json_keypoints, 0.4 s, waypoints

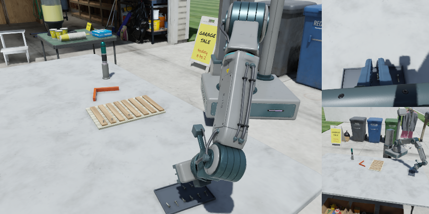R 502 -227 62, -66 -35 -67, -47 88 0, 11. Base. Camera 1093 -254 556, -89 -5 -44, -6 100 0
{"arm": {"points": [581.5, -184.7, 141.8, 509.7, -240.3, 61.9, 495.3, -212.9, 61.8]}, "base": [0.0, 0.0, 0.000]}

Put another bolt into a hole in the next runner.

{"arm": {"points": [599.2, -168.8, 105.5, 525.4, -229.9, 31.7, 509.7, -203.2, 31.7]}}
